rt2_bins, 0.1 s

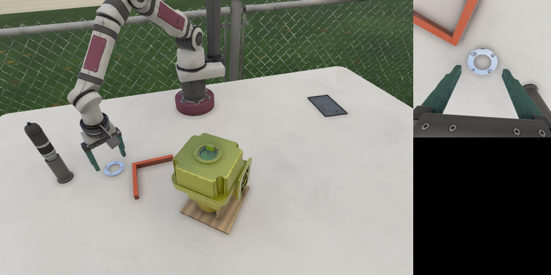R 303 -326 45, -15 -7 -99, 49 -87 -1, 76. Camera 866 -125 561, -74 15 -65, 22 97 -4

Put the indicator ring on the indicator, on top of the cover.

0 128 128 127 128 128 128 13
